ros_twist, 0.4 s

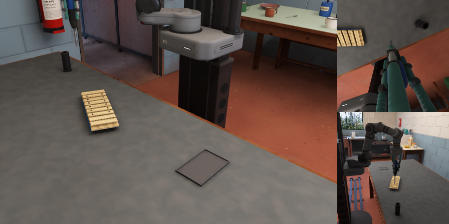R 402 -343 313, 0 1 -100, 31 -95 -1, 34. Base. Camera 1081 915 612, -62 -61 -49, -71 71 1

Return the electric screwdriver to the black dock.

twist: {linear: {x: -0.028, y: -0.202, z: -0.040}, angular: {x: 0.00, y: 0.00, z: 0.00}}
gripper: {position: 0.020}
cmd_vel: {linear: {x: 0.000, y: 0.000}, angular: {z: 0.000}}
